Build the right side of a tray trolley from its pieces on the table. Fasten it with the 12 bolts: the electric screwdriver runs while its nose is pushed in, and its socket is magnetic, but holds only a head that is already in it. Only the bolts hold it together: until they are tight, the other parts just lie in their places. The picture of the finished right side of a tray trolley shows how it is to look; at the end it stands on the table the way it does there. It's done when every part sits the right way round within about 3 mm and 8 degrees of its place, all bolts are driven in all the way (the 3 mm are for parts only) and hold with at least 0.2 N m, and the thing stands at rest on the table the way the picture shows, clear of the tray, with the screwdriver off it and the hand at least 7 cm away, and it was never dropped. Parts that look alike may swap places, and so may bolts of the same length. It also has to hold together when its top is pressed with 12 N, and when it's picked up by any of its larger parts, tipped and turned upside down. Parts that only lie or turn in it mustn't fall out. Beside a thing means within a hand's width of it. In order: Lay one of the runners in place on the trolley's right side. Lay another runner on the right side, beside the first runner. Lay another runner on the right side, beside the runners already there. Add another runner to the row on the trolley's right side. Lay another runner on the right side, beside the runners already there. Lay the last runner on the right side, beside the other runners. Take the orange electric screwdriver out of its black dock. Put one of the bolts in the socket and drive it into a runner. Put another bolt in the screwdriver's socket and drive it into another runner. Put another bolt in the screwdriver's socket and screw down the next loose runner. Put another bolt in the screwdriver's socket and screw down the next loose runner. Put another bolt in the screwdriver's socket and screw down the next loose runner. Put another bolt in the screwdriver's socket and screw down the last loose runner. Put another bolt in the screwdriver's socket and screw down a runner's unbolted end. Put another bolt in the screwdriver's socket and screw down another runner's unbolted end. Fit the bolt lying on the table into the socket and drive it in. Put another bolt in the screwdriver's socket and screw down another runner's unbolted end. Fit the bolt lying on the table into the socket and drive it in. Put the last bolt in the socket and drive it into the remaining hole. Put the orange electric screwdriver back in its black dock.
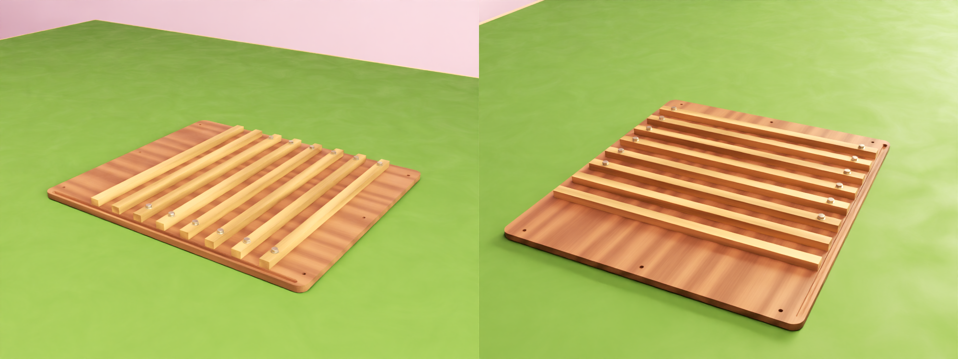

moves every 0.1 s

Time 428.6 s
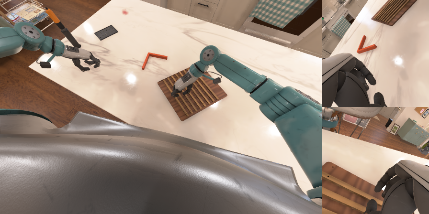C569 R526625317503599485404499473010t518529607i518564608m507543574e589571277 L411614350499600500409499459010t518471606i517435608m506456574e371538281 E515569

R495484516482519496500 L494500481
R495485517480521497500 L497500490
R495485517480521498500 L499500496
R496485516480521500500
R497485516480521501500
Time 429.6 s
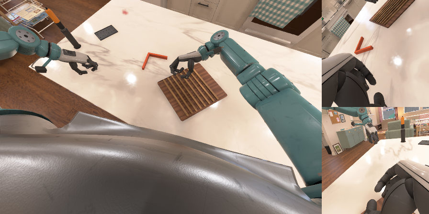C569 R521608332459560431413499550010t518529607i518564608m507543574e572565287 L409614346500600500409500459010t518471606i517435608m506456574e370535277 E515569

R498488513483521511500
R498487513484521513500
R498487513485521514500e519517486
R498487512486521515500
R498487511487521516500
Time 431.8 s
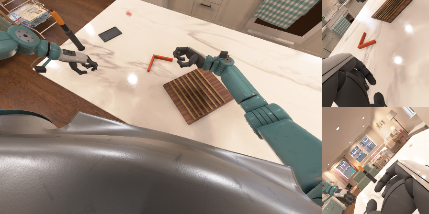C568 R512593345407500463463500593010t518529607i518564608m507543574e576583272 L404613347499600500409499459010t518471606i517435608m506456574e363535279 E515569

B511543500
B513548500
B514552500
B514555500
B515559500
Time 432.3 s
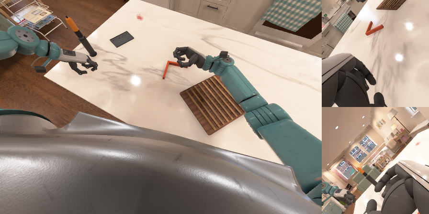C569 R516592342408500462462500592010t518529607i518564608m507543574e581582271 L408613342499600500409499458010t518471606i517435608m506456574e367534274 E515569

B516563500
B517565500
B517567500
B517568500
B517568500
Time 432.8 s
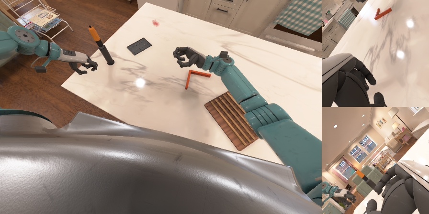C568 R516591345407500463463500593010t518529607i518564608m507543574e583581271 L408612346500600500409500459010t518471606i517435608m506456574e369533277 E515569

B518568500
B518568500
B517567500
B516565501
B516562501
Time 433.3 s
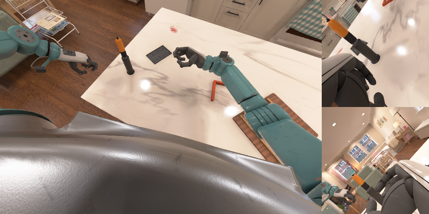C569 R511592348408500461461500592010t518529607i518564608m507543574e580582275 L404613347500600500410500457010t518471606i517435608m506456574e366534278 E515569

B515558500
B514555500
B513551500
B512546500
B511541500
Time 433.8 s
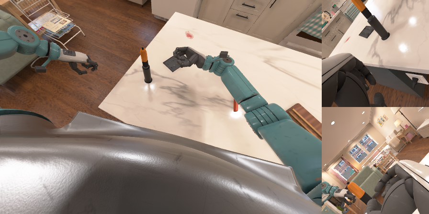C569 R513593345407500462462500593010t518529607i518564608m507543574e581583272 L405614346500600500409500458010t518471606i517435608m506456574e367535276 E515569

B509536500
B508530500
B506524500
B505517500
B503511500
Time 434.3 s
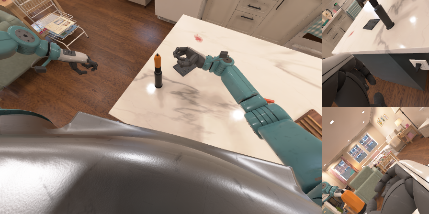C569 R517593343408500462462500592010t518529607i518564608m507543574e584583271 L409614343500600500409500458010t518471606i517435608m506456574e370535274 E515569

hold
hold
hold
hold
hold
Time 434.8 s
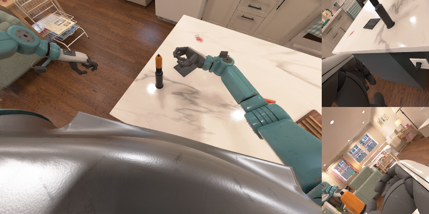C569 R516593344408500462462500592010t518529607i518564608m507543574e584583271 L409614344500600500409500458010t518471606i517435608m506456574e370535274 E515569

hold
hold
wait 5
Rt500499502i499502503m499500502
Rt501491511i499512513m499501515
Rt501479517i500528517m498518538
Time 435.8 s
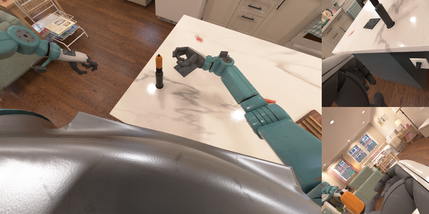C569 R516593344408500462462500592018t518525613i516572617m506543582e585583271 L409614343500600500409500458010t518471606i517435608m506456574e371535274 E515569

Rt500466515i502535512m498550548
Rt500471507i504525504m499559535
Rt498478500i504514499m500540515
Rt497490498i503506499m500521501
Rt497494499m500510500
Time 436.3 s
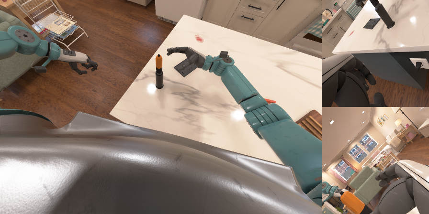C569 R516593344408500462462500592096t516489623i521606624m504601626e584583271 L409614343500600500409500458010t518471606i517435608m506456574e371535274 E515569

hold
hold
hold
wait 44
R499500500
R495499497
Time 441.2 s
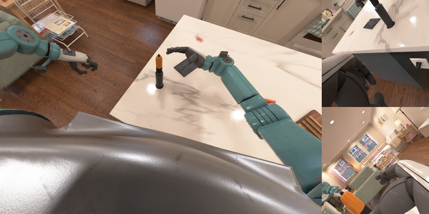C569 R516593344408500462462500592096t515487623i521606624m504606626e584583271 L409614343500600500409500458010t518471606i517435608m506456574e371535274 E515569

R488497494
R479496490
R470494487
R464494484
R463495484
